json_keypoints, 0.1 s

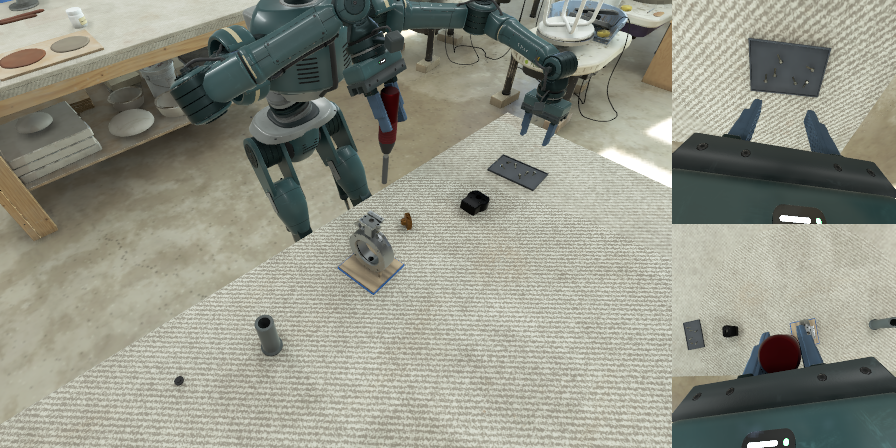R 501 -128 399, 48 6 -88, 14 -99 0, 35. L 533 425 116, 0 0 -100, -100 0 0, 60. Base. Camera 973 -618 836, -56 40 -73, 63 78 -5
{"right": {"points": [443.5, -135.9, 503.7, 497.3, -101.1, 398.5, 504.9, -155.6, 398.7]}, "left": {"points": [533.0, 424.7, 236.5, 492.8, 424.9, 116.5, 572.9, 424.9, 116.4]}, "base": [0.0, 0.0, 0.000]}

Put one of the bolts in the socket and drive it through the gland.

{"right": {"points": [441.8, -120.7, 511.1, 498.2, -101.0, 406.6, 501.6, -121.2, 406.6]}, "left": {"points": [532.9, 424.8, 236.5, 492.7, 425.0, 116.6, 572.7, 425.0, 116.5]}, "base": [0.0, -0.1, 0.000]}
